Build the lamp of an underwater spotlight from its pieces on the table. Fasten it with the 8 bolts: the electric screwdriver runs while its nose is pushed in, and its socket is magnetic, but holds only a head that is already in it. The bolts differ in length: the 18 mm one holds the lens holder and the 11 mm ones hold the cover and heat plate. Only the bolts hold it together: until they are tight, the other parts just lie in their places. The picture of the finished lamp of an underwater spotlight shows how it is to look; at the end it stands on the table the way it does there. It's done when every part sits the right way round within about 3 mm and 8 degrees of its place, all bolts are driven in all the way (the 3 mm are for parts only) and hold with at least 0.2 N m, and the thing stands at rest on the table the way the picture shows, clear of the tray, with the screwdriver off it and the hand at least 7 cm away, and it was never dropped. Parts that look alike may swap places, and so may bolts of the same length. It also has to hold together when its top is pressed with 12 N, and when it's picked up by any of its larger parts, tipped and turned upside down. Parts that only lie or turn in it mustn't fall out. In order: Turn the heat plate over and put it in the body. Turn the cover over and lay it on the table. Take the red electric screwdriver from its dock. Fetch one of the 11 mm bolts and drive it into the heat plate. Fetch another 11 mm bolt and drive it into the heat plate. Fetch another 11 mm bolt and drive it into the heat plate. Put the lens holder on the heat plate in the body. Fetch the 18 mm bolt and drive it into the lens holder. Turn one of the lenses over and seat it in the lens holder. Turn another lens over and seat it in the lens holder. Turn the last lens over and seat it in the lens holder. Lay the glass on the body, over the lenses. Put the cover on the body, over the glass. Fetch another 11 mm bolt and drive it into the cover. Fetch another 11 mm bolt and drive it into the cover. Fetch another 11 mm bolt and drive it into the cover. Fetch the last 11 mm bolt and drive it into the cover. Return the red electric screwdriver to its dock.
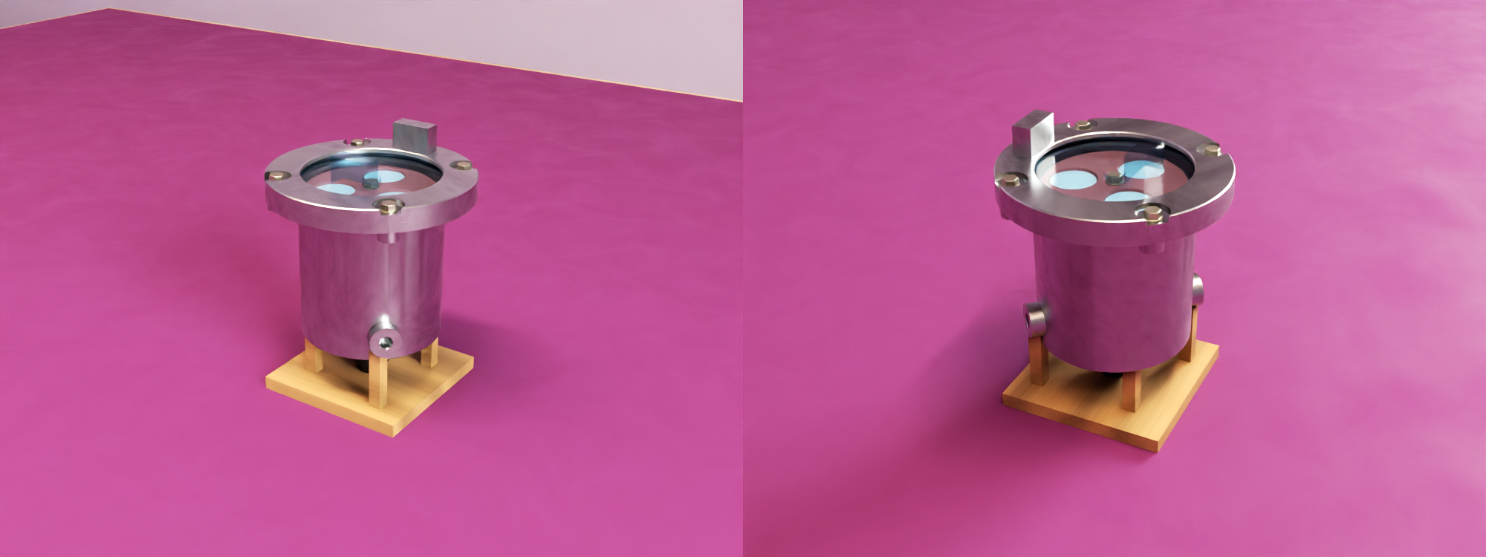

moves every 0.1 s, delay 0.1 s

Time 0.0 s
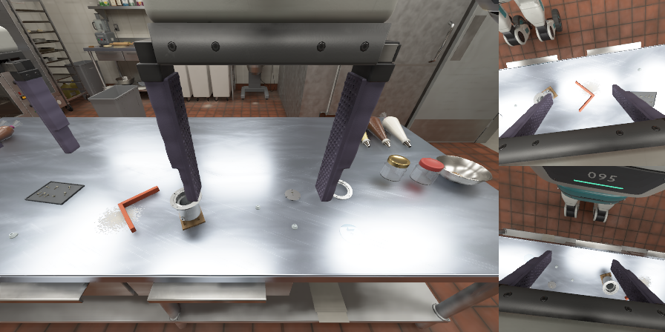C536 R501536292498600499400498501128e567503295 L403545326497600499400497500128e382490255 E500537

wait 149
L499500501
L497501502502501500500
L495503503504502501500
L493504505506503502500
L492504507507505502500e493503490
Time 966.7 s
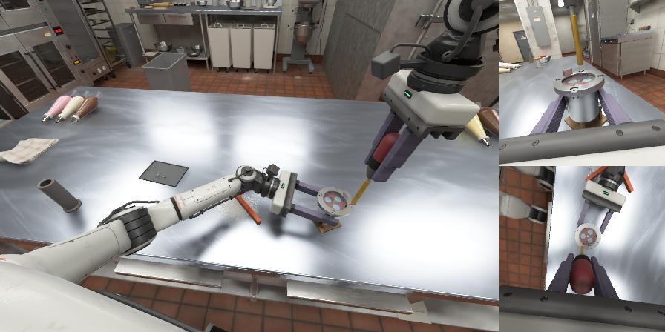C544 R563569321499600501510499599036e607522264 L559614325593515466466499406066e436592301 E518545

R482489506500507500500e487485508 L499500499
R474494510500509500500e482482511 L494500501
R469498512501512500500 L488500503
R467500513501513500500 L480498507
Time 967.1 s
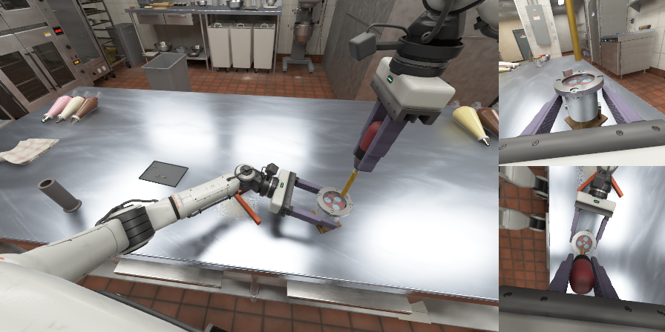C544 R554566324500600501522499598036e601515267 L557614325593516466466499406086e434592302 E518545

R466500512501513500500 L472495509
R467500512500512500500 L469494509
R469500512501511501500 L470496509500500500460
R476500509501509501500 L475497508498500502460
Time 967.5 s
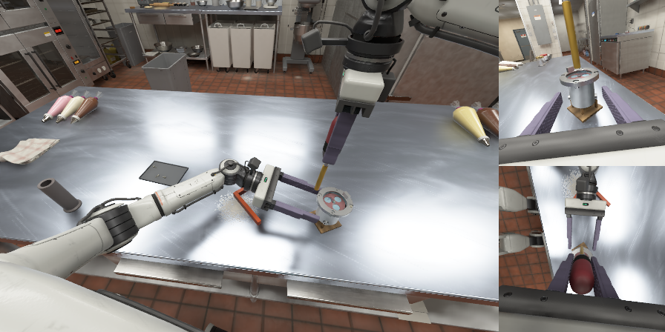C544 R539567330500600501540499591036e589514275 L545612329593517467466499406086e426591302 E518545

R484499506501507500500 L479498506494499505460
R492498503 L473498510489498508460
L464499514486496512460
L457499517484495514463
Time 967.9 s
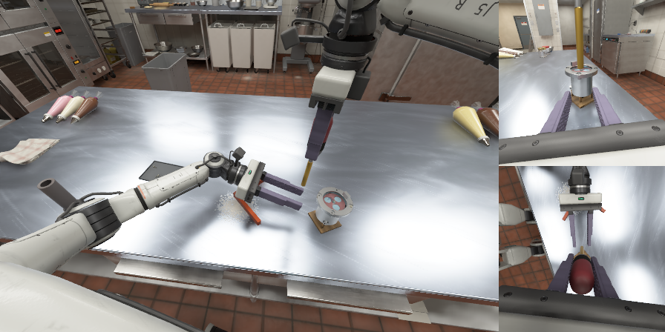C544 R533567332500600502548498588036e583513278 L533611334592522467470484406046e418588302 E518545

L454499517482494515500
L453500517481492516500
L454502517480491518500
L455503517480490518500
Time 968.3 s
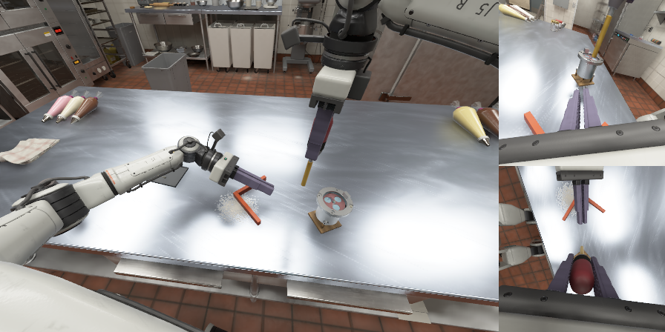C544 R533567332500600503548498588036e583513278 L513612342589535470488453412007e405578304 E518545

L455503517481489518500
L456503516481488519500
L456502515481486519500
L457502516482485519500
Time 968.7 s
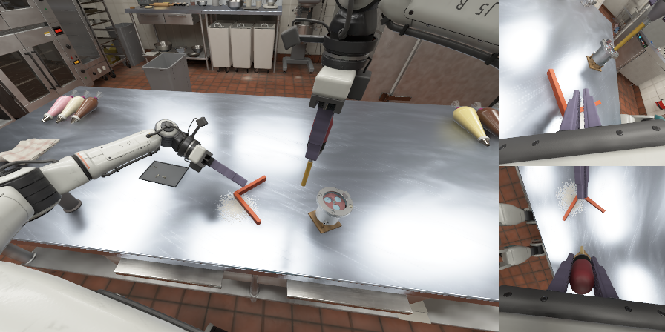C544 R533567332500600502548498588036e583513278 L493613349582551472520430431007e396568305 E518545

L458503516483484519500
L459504516483483519500
L459505515484482519500
L459504515486481518500
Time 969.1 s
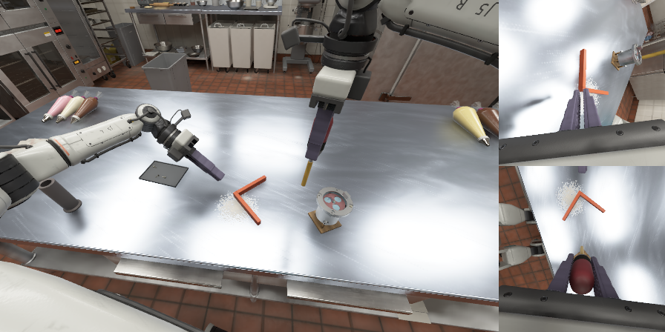C544 R533567332500600502548498588036e583513278 L473614356571566477555427461007e392560305 E518545

L460504514487480518500
L462504514487479518500
L464504515488478518500
L464504515490477517500
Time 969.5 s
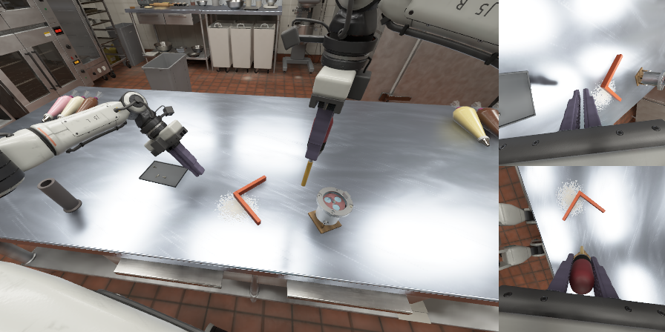C544 R533567332500600502548498588036e583513278 L455616362558580483581441497007e389554306 E518545

L465504515491477517500
L465505514492477517500
L465505513493476517500
L465505512495475516500
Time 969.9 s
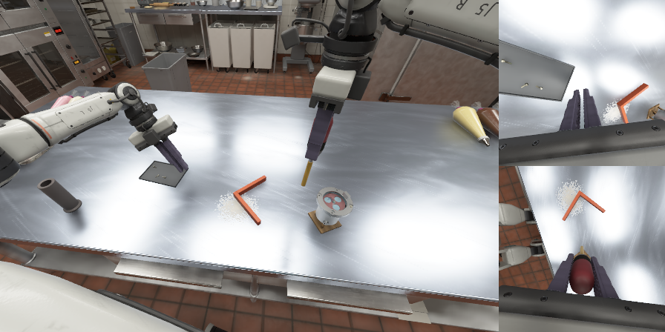C544 R533567332500600502548498588036e583513278 L440618369541591489587465534007e389550307 E518545

L465504513496474516500
L466503513497474515500
L467503513499474515500
L467504513500474514500
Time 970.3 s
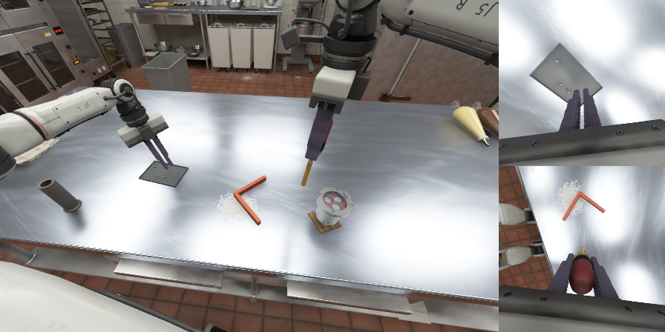C544 R533567332500600502548498588036e583513278 L424619374522598496572487568007e389548307 E518545

L469505512501475513500
L475507510501479511500
L481509507501485508500
L490510504501492504500
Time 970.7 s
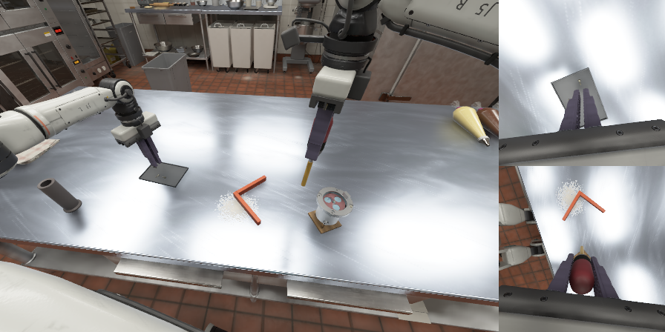C544 R533567332500600502548498588036e583513278 L412622379504600502546497589007e390547308 E518545

L497510501
L500506500
L500502500
hold
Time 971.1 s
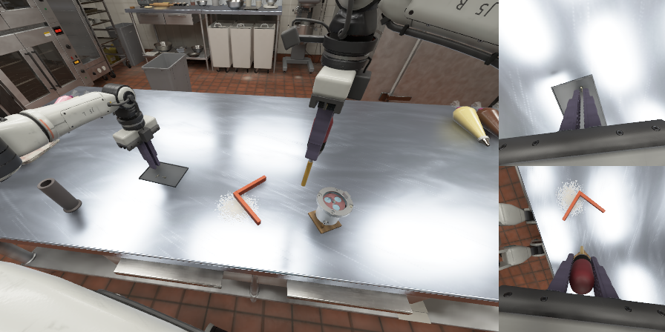C544 R533567332500600502548498588036e583513278 L410625379502600502542497591007e391548308 E518545

L500500500
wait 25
L500501500
L501503499500499501500
L502505499
L502505499500499500500
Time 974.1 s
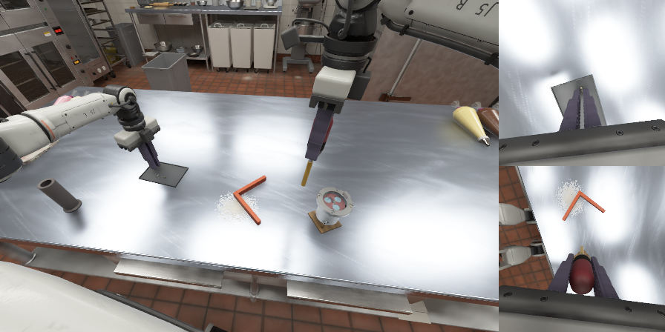C544 R533567332500600502548498588036e583513278 L410626379501600502541497591007e391548308 E518545

L501505499
L500504500
L500503501
hold
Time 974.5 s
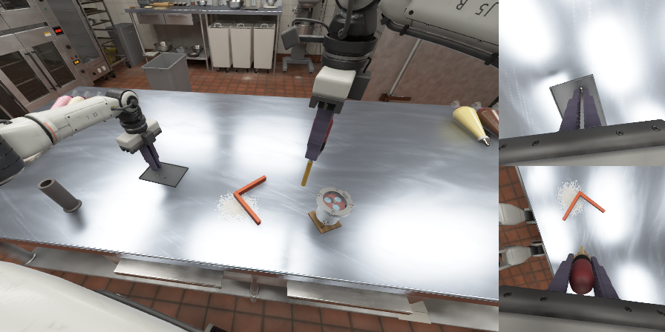C544 R533567332500600502548498588036e583513278 L411628379501600502540497591007e391549308 E518545

hold
L500501500500500500492
hold
hold
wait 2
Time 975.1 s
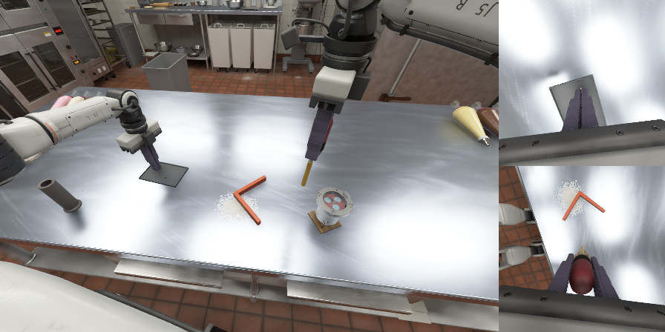C544 R533567332500600502548498588036e583513278 L411628379501600502540497591002e391549309 E518545

hold
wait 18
L500500500
L500494499
L502488498500502499500
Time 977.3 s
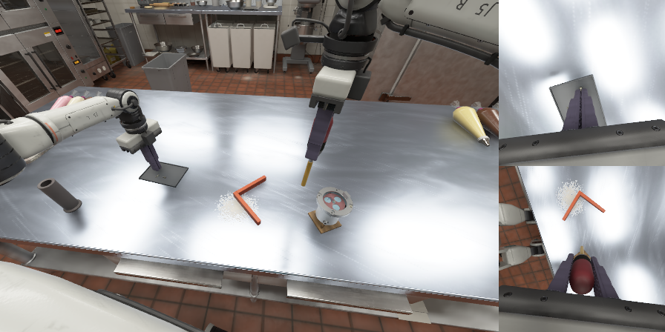C544 R533567332500600502548498588036e583513278 L411628379501600502540497591002e391549309 E518545

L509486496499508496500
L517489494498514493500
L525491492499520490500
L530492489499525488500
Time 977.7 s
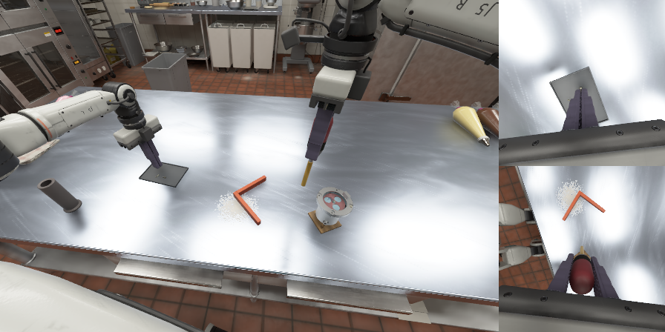C544 R533567332500600502548498588036e583513278 L415623378507600501551496586002e390548308 E518545

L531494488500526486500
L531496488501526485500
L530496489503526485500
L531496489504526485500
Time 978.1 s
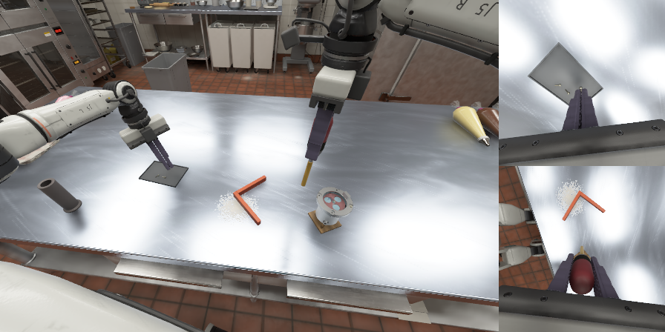C544 R533567332500600502548498588036e583513278 L428621373526596494578483560002e390549307 E518545

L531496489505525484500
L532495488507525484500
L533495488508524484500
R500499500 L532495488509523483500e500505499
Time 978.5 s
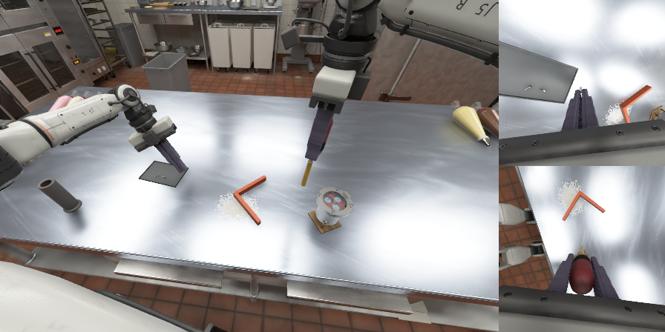C544 R533567332500600502548498588036e583513278 L442619368544589488588459524003e390551307 E518545

L532495488510523483500
L532495487511522483500
L534495488512521483500
L534495488513521482500
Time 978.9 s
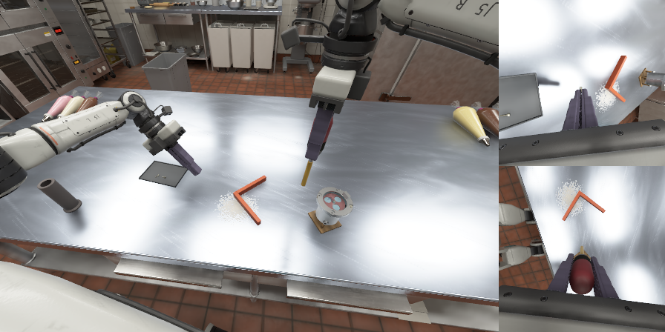C544 R533567332500600502548498588036e583513278 L457617363560578482577437486002e390554306 E518545

L534496487514520482500
L535496486515518482500
L535496485516518482500
L535496486516517482500
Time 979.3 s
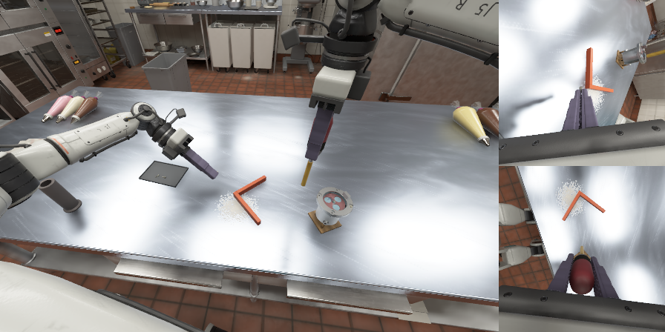C544 R533567332500600502548498588036e583513278 L473615357573564476548427452002e392560305 E518545

L536497486517516481500
L537497484518515481500
L538497484519513481500
L538497484520512481500
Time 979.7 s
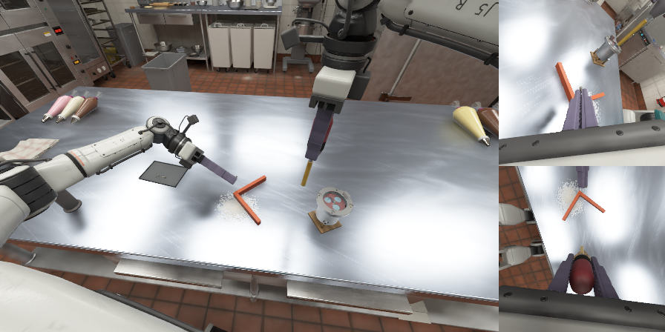C544 R533567332500600502548498588036e583513278 L489613351583549471512435425002e396568305 E518545

L540497484521512481500e512520498
L541498484521511481500
L542499484520509482500
L541500485520507483500
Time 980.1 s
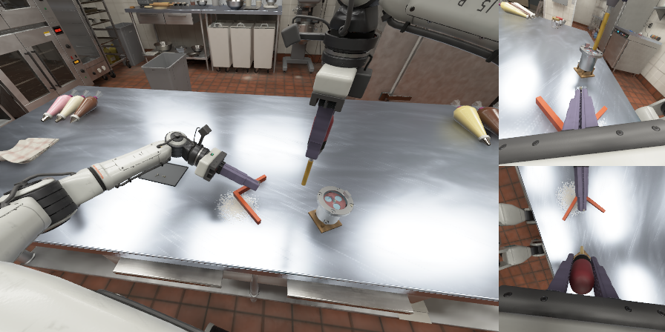C544 R533566332500600502548498588036e582513278 L507611343589533468481462409002e402576304 E518545

L537501486518506486500
L533502487514504489500
L528503489509502492500
L523504491505501496500
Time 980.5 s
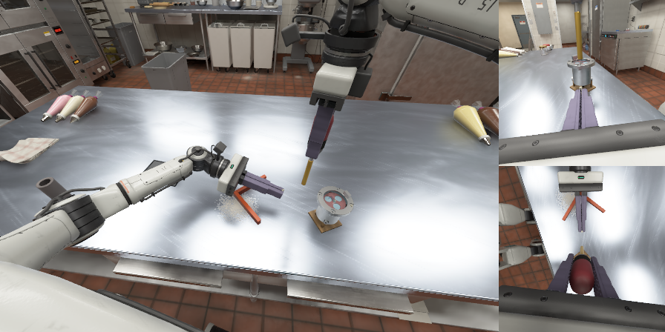C544 R533566332500600502548498588036e582513278 L524611337592521466467493406002e411585302 E518545

L516503494
L511502495501500500500
L508501497
L506501498
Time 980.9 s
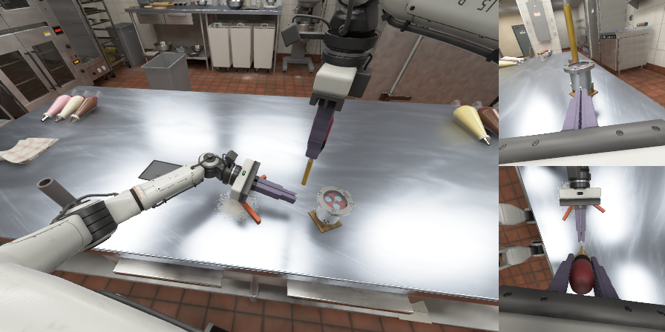C544 R533566332500600502548498588036e582513278 L532612334592519466466499406002e416588301 E518545

hold
hold
hold
hold
hold
